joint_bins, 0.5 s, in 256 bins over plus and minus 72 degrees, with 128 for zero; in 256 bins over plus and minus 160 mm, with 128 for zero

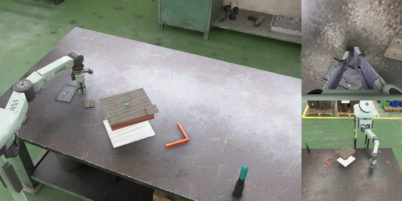R joints -29 90 91 48 89 89 28, 909 60 17, 0 0 -100, -73 -68 0, 11. Torso joints 614. Base. Camera -396 -983 1448, 66 29 -69, 39 -92 -1

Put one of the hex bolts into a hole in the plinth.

128 128 128 129 128 128 128 11 128 128 128 128
